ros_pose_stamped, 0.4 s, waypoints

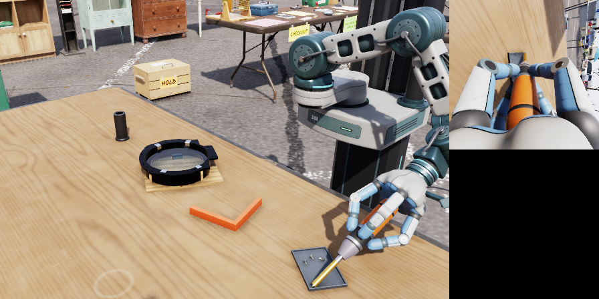R 496 353 843, 83 -16 -54, 10 -91 41, 28, tips 0 -24 157, 25 0 156, 0 23 157, -23 0 157. Base. Camera 1129 654 1354, -59 -67 -45, -75 66 0
pose: {position: {x: 0.4955, y: 0.3533, z: 0.8427}, orientation: {x: 0.866, y: 0.142, z: 0.450, w: 0.164}}
gripper: {position: 0.0278}
thumb: {thumb_x: 0.0000, thumb_y: -0.0235, thumb_z: 0.1566}
index: {index_x: 0.0249, index_y: 0.0000, index_z: 0.1561}
middle: {middle_x: 0.0000, middle_y: 0.0233, middle_z: 0.1570}
ring: {ring_x: -0.0229, ring_y: 0.0000, ring_z: 0.1569}
base: {forward: 0.0000, left: 0.0000, turn_left: 0.000}

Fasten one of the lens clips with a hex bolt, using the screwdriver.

pose: {position: {x: 0.4955, y: 0.3536, z: 0.8449}, orientation: {x: 0.867, y: 0.143, z: 0.449, w: 0.162}}
gripper: {position: 0.0129}
thumb: {thumb_x: -0.0010, thumb_y: -0.0015, thumb_z: 0.1447}
index: {index_x: -0.0131, index_y: 0.0060, index_z: 0.1292}
middle: {middle_x: -0.0060, middle_y: -0.0207, middle_z: 0.1235}
ring: {ring_x: 0.0211, ring_y: 0.0060, ring_z: 0.1229}
